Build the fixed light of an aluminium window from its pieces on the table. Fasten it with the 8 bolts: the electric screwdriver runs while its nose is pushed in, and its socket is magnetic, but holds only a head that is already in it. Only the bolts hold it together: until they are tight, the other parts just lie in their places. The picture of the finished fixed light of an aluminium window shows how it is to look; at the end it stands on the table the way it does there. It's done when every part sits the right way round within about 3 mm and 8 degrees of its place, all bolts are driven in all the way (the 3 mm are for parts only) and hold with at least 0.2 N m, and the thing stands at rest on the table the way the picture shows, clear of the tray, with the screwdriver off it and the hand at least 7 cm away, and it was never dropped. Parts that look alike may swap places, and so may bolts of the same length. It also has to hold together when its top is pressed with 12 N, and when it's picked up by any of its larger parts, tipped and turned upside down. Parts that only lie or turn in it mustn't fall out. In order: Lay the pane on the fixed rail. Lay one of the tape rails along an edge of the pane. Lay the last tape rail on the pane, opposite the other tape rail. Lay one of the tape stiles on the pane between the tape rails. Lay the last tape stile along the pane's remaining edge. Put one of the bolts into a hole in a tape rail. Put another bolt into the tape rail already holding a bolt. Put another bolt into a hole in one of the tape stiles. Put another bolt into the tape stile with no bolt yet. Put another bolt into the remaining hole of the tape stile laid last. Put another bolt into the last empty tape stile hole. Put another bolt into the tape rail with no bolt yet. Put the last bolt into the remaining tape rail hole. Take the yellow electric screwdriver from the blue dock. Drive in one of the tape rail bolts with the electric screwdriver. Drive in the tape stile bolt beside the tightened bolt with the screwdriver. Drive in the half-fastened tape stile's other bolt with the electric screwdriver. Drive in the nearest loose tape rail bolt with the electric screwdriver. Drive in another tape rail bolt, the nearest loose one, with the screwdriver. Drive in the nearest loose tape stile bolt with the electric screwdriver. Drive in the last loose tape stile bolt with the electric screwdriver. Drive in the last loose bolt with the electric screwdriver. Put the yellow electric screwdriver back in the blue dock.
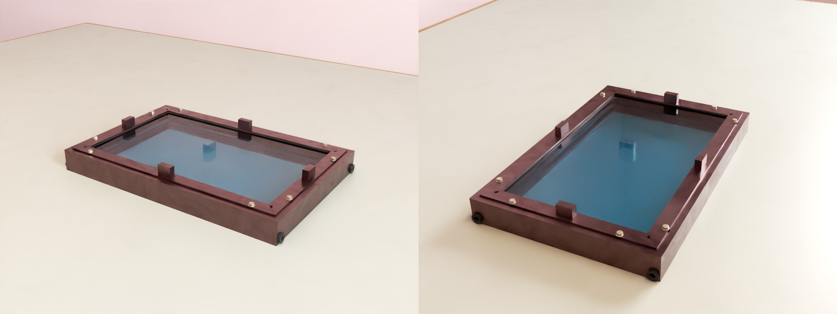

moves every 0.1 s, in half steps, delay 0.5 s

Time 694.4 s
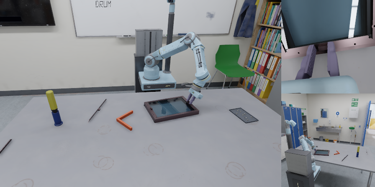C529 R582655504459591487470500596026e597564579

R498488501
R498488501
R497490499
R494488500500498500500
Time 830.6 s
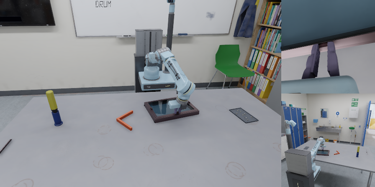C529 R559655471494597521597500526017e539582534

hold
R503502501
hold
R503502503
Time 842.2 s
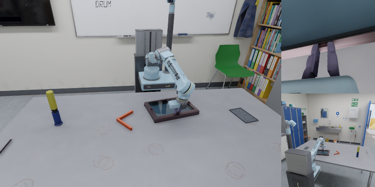C529 R559655471494598520597500525017e537580535

R503506497
hold
hold
hold
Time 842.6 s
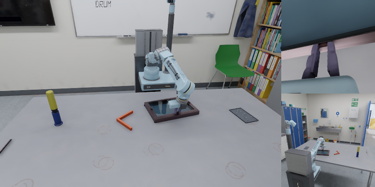C529 R559655471494598520597500525017e537581535

hold
hold
hold
hold
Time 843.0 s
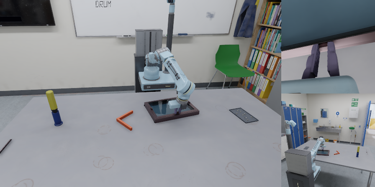C529 R559655471494598520597500525017e538581535

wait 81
R502504499
hold
R503504501500502500500
hold
hold
hold
hold
hold
R504504500
R504504499
R506506498
hold
hold
hold
hold
hold
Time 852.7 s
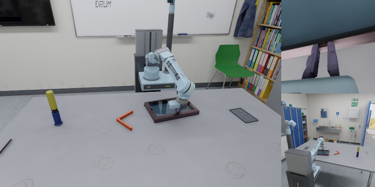C529 R559655471494598520597501525017e538581535

hold
hold
hold
hold
hold
hold
hold
hold
hold
hold
hold
hold
hold
hold
hold
hold
hold
hold
hold
hold
hold
hold
hold
hold
hold
hold
hold
hold
hold
hold
hold
hold
hold
hold
hold
hold
hold
hold
hold
hold
hold
hold
hold
hold
hold
hold
hold
hold
hold
hold
hold
hold
hold
hold
hold
hold
hold
hold
hold
hold
hold
hold
hold
hold
hold
hold
hold
hold
hold
hold
hold
hold
hold
hold
hold
hold
hold
hold
hold
hold
hold
hold
hold
hold
hold
hold
hold
hold
hold
hold
hold
hold
hold
hold
hold
hold
hold
hold
hold
hold
hold
hold
hold
hold
hold
hold
hold
R506506498499502498500
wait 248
R504506499
R504504499500498500500
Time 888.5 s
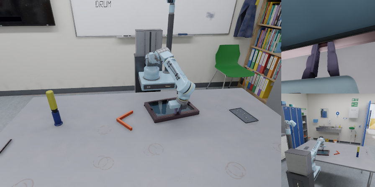C529 R559655471494598520597501525017e538581535

R502504499500496500500
R502504499499496498500
R502504499499496498500
R500504500500494500500
R500502500500494500500
R498502501
R499502503
R497502503500498500500
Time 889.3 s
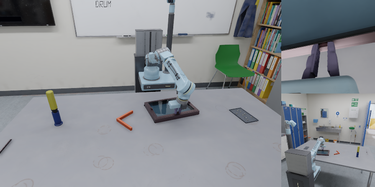C529 R559655471494598520596500527017e538581535

hold
R499502503
hold
R500504500
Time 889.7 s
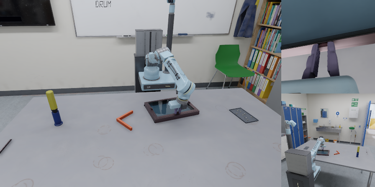C529 R559655471494598519596500529017e538580535

hold
hold
hold
hold
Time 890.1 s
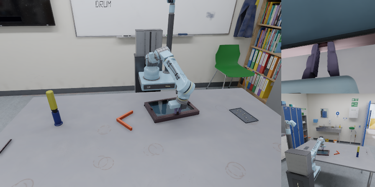C529 R559655471494598519596500530017e537580535

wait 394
R503502501500500500514
R503502501500500500509
hold
hold
hold
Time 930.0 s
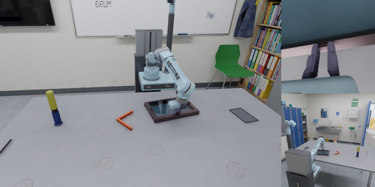C529 R559655471494598519595500530017e537580535

R500498500
R502496499
R503492501
R502488499
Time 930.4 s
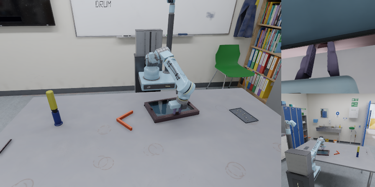C529 R559655471494598519595500530026e538580535

R500488500
R500490500
R498488501
R496486501500504500496
R495486508497516499500
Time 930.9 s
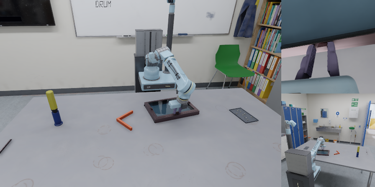C529 R560654471494598519595500530026e538579535

R491486516494530500500
R485486523492542501500
R484490525492550501500
R482494531491556499500
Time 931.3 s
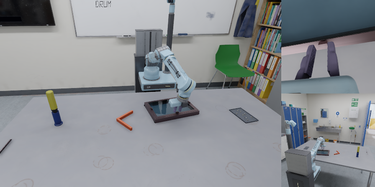C529 R560651471494598519596500529026e538578536

R481494533493562498500
R479494534495562498500
R480496531494560496500
R481496529494556496500
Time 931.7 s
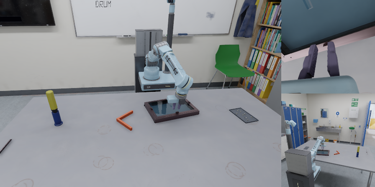C529 R557648476499599515600502499022e534568540

R482494526496556495500e484462525
R482494531498558494500
R481492533500560494500
R481492533501562491500
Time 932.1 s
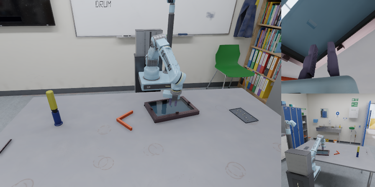C529 R552647483506599509589499454022e530557547

R482492531501560491500
R480494531503558490500
R483494533502558489500
R479492534504560488500
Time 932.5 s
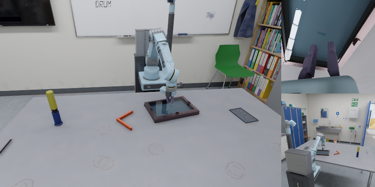C529 R548646490512599503561495421022e527549554

R481492533506558487500
R481492529506556487500
R481492529506554487500
R484494525506546487500
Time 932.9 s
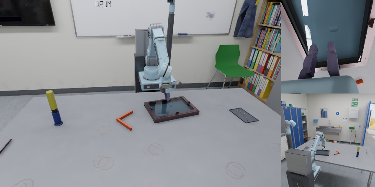C529 R544645497520598496519493402022e525542560

R488498518505532492500
R493500509502518495500
hold
hold
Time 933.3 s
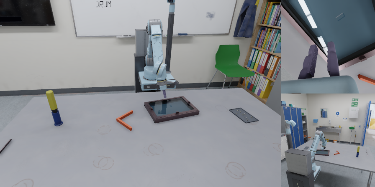C529 R540643503525596491480496402022e523537567

hold
hold
hold
hold
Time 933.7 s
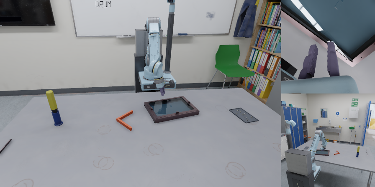C529 R538642506529595488460500409022e522535569

hold
B500498500
B500492500
B500483500
B499473500
B499464500
B499457500
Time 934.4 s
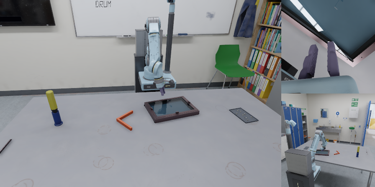C529 R538642506529595488460500408022e522535569

R500500500 B499450499
B499444499
B498439500
B499436500
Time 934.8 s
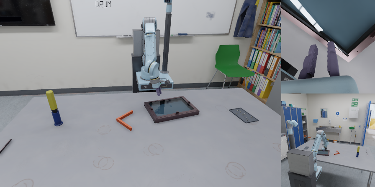C529 R527642505529595488460500408022e511535568

B499434500
B498434499
B499434499
B499436500
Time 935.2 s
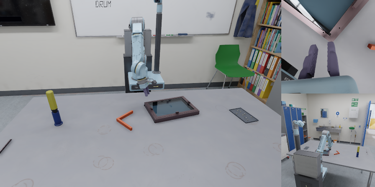C529 R503642503529595488460500408022e487535566

B498440500
B499445500
B499451499
B499458500
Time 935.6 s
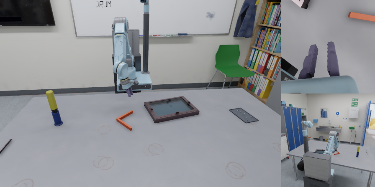C529 R471642499529595488460500408022e458535563

B500467500
B499476500
B499486500
B500495499
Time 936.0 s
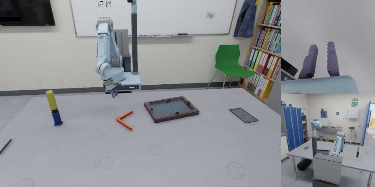C529 R450643498529595488460500408022e434535561

B500500493
B500501481
B500500466
B500499454
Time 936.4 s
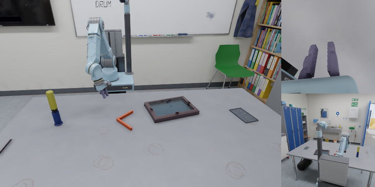C529 R438642497529595488460500408022e422535560

B500499444
B500500436
B500500430
B500500427
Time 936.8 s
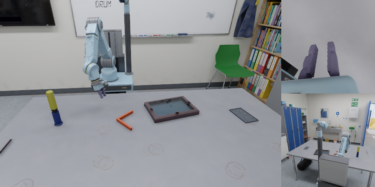C529 R429642496528595486453500412022e419535560

B500500427
B500500428
B500500433
B500500441
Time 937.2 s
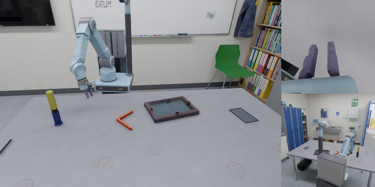C529 R405642498525595481439500421022e404535563

B500500451
B500500463
B500500476
B500500489
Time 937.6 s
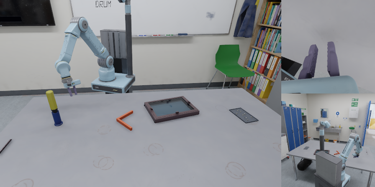C529 R373642506520595476422500438022e389535569

hold
hold
hold
hold
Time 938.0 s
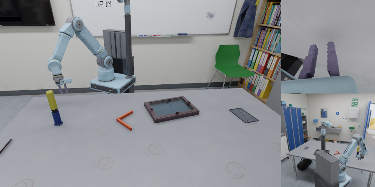C529 R361642512517595474416500446022e382535574

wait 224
R496500495499504502500
R488504479496512502500
R477508457490522503500
R464512436485536504500
R456512423479544505500
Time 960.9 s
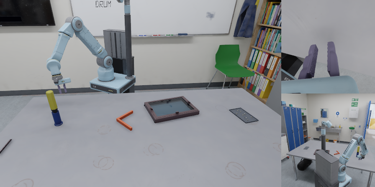C529 R360642512517595474416500446022e382535574

R454512419478544504500
R456510420476544503500
R452510415473546500500
R450510414470546498500
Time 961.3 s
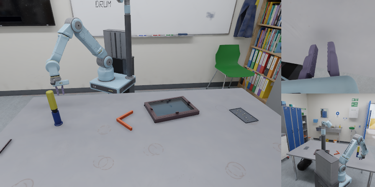C529 R354644501508593463406494465022e381538570

R449512413468544497500
R454512416468540497500
R456510416467536494500
R458506417469528495500e423576495
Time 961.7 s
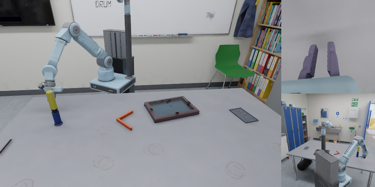C529 R344647483492584447401490500022e377545562

R462506418474518499500
R470508418476508503500
R474510418479500505500
R475510421482496505500
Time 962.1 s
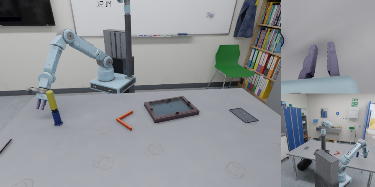C529 R335649465477571434404497529022e364558559

R480510420484496506500
R485510424484496506500
R492508428487496505500
R494508435490498503500
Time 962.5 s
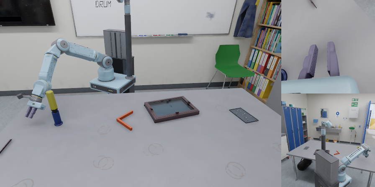C529 R329651450473561426406500535022e355574554

R502506445
R508506454496500502500
R510502465
R504502476
